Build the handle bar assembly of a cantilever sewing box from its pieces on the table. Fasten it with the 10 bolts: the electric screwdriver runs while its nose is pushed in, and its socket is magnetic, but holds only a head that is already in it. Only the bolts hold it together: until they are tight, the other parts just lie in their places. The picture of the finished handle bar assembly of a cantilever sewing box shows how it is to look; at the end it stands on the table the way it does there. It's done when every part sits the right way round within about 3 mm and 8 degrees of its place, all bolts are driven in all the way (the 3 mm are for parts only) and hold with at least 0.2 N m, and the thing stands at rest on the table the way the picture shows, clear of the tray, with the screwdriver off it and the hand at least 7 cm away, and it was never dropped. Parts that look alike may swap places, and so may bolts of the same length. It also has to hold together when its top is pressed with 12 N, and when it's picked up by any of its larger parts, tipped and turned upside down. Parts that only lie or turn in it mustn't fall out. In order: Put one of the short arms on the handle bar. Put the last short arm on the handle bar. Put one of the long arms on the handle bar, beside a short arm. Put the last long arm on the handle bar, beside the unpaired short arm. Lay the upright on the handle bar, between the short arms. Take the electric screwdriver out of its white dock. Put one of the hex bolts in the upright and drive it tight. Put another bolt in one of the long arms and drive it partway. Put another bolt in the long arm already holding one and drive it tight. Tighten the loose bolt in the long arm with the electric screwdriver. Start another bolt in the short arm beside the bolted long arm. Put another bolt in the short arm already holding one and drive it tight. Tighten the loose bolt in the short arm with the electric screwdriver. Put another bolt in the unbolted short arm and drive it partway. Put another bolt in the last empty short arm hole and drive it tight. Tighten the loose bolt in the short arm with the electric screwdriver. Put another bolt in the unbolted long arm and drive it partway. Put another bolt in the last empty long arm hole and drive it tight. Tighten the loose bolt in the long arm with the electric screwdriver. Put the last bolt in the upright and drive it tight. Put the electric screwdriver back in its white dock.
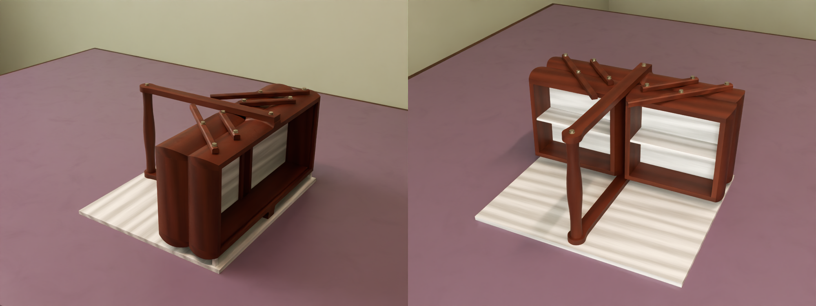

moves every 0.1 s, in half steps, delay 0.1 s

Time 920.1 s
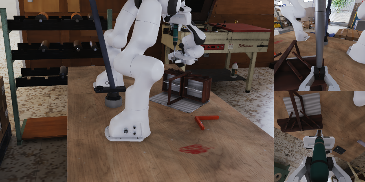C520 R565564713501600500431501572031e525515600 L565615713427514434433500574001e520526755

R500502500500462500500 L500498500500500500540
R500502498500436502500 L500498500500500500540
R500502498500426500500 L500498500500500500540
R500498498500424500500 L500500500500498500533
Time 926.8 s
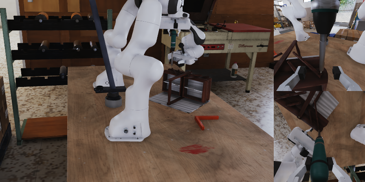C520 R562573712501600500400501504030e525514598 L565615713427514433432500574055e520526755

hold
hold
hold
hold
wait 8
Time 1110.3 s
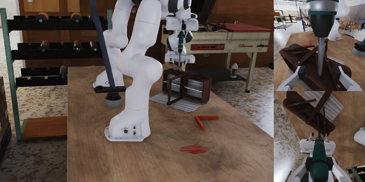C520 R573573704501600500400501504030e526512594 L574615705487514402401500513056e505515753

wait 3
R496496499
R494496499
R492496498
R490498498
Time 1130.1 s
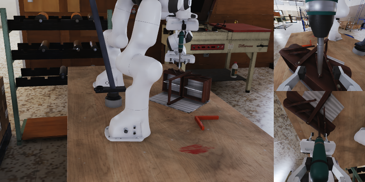C520 R573573704501600500400501504030e526512594 L574615705487514402401500513056e505515753

R500502500
R500502500
R500504500
hold
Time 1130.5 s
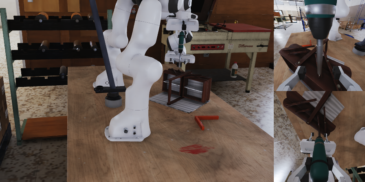C520 R574574704501600500400501504030e526512594 L574615705487514402401500513056e505515753

R500504498
hold
hold
hold
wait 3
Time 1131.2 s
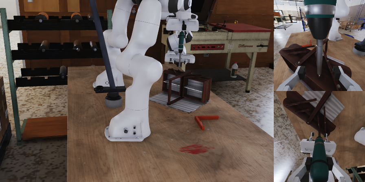C520 R574574704501600500400501504030e526512594 L574615705487514402401500513056e505515753

hold
hold
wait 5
R500502500
R500498500
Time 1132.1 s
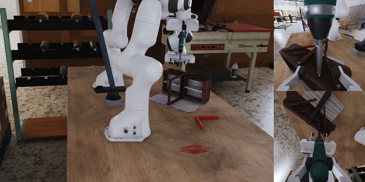C520 R574574704501600500400501504030e526512594 L574615705487514402401500513056e505515753

R500494500
hold
hold
hold
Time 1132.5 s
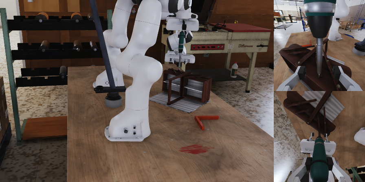C520 R574573704501600500400501504030e526512594 L574615705487514402401500513056e505515753

hold
hold
hold
hold
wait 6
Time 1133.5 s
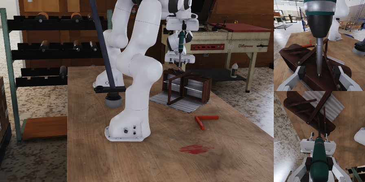C520 R574573704501600500400501504030e526512594 L574615705487514402401500513056e505515753

R498498500
R494496499
R490494498
R488496497
R490498498
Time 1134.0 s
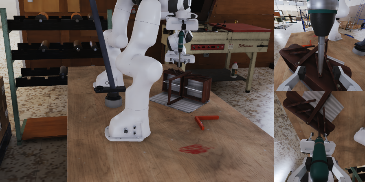C520 R573573704501600500400501504030e526512593 L574615705487514402401500513056e505515753

hold
hold
hold
hold
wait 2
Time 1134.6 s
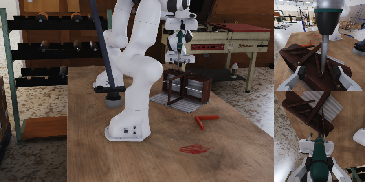C520 R571573704501600500400501504030e525511593 L574615705487514402401500513056e505515753

hold
hold
hold
hold
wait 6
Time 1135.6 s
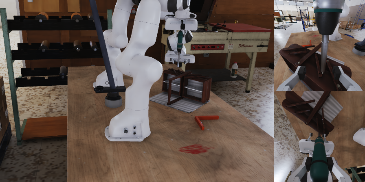C520 R571573704501600500400501504030e525511593 L574615705487514402401500513056e505515753

hold
hold
hold
hold
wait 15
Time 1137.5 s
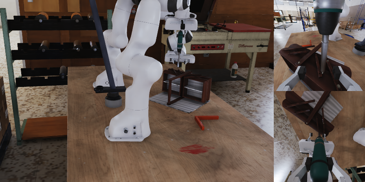C520 R571573704501600500400501504030e525511593 L574615705487514402401500513056e505515753

hold
hold
hold
hold
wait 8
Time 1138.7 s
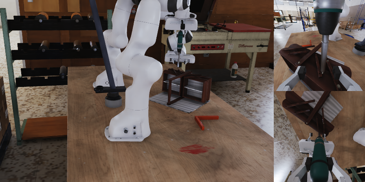C520 R571573704501600500400501504030e525511593 L574615705487514402401500513056e505515753

hold
hold
hold
hold
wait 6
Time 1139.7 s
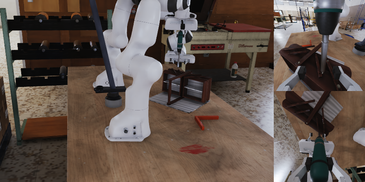C520 R571573704501600500400501504030e525511593 L574615705487514402401500513056e505515753

hold
hold
hold
hold
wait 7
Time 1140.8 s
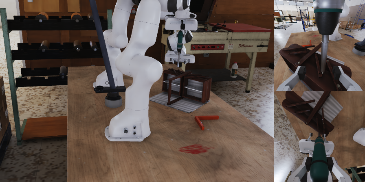C520 R571573704501600500400501504030e525511593 L574615705487514402401500513056e505515753

hold
hold
hold
hold
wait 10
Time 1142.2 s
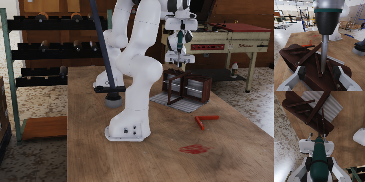C520 R571573704501600500400501504030e525511593 L574615705487514402401500513056e505515753

hold
hold
hold
hold
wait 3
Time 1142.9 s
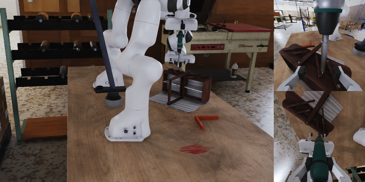C520 R571573704501600500400501504030e525511593 L574615705487514402401500513056e505515753

hold
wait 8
R502498500
R504500499
R507502498
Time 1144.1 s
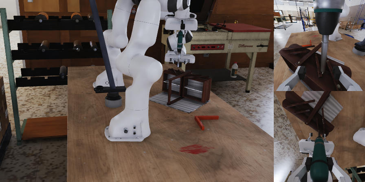C520 R571573704501600500400501504030e525511593 L574615705487514402401500513056e505515753

R509502498
R506500500
R502500499
R500502500
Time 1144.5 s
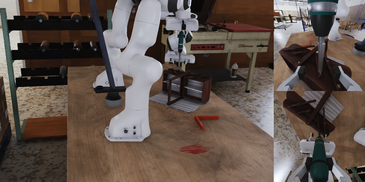C520 R573573703501600500400501504030e526511593 L574615705487514402401500513056e505515753

R500502500
R500502500
R500502500
R500502500
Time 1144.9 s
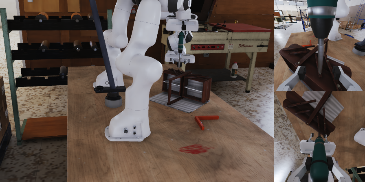C520 R573574703501600500400501504030e526511593 L574615705487514402401500513056e505515753

hold
R500500500
hold
hold
hold
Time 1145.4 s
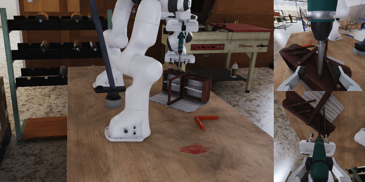C520 R573575703501600500400501504030e526511593 L574615705487514402401500513056e505515753

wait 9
R500500500
hold
R500502500
R500502500
R500502500
R500502500
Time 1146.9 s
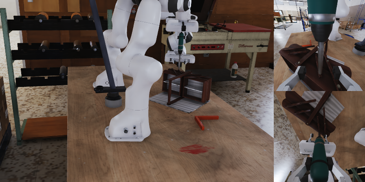C520 R573575703501600500400501504030e526511593 L574615705487514402401500513056e505515753

R500504500
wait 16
R500500500
R500496500
R500492500
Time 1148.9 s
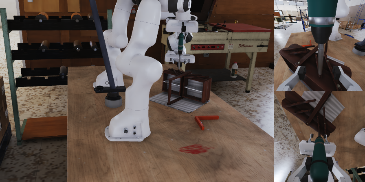C520 R573576703501600500400501504030e526511593 L574615705487514402401500513056e505515753

R500492498
R500494498
hold
R500500500
R500502500
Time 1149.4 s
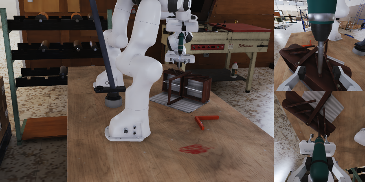C520 R573575703501600500400501504030e526511593 L574615705487514402401500513056e505515753

R500502500
R500502500
R500502500
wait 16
R500500500
R500496500
R500494500
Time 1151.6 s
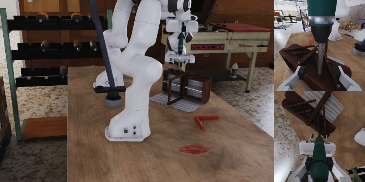C520 R573576703501600500400501504030e526511593 L574615705487514402401500513056e505515753

R500492502
hold
R500498502
hold
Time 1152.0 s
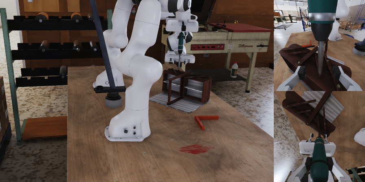C520 R573575703501600500400501504030e526511593 L574615705487514402401500513056e505515753

R500502500
R500502500
R500504500
hold
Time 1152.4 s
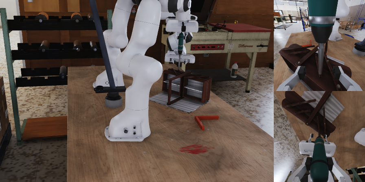C520 R573576703501600500400501504030e526511593 L574615705487514402401500513056e505515753

hold
hold
hold
hold
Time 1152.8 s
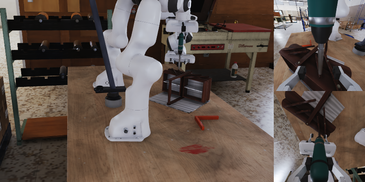C520 R573576703501600500400501504030e526511593 L574615705487514402401500513056e505515753

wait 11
R500502500
R500504500
R500508500
R500510500
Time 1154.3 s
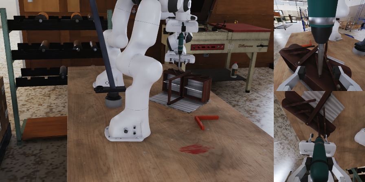C520 R573576703501600500400501504030e526511593 L574615705487514402401500513056e505515753

R500510500
R500510500
R500512500
hold
